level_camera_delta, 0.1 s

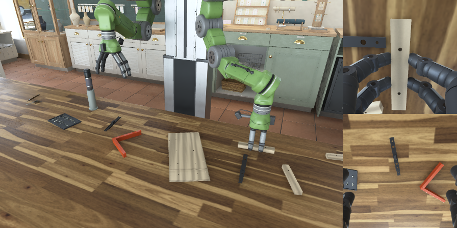R -266 333 1066, 0 100 0, 90 0 -43, 126, tips 18 -74 147, 18 74 147, -18 74 147, -18 -74 147. L 317 542 780, 1 100 0, 36 -1 93, 16, tips 18 16 146, 18 -16 146, -18 -16 146, -18 16 146. Base. Camera 589, -1 46 89, 100 1 0

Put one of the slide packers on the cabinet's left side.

R500500500500500500500 L450499479500492501485t500483492i500525488m500524489r500476489 B500500500
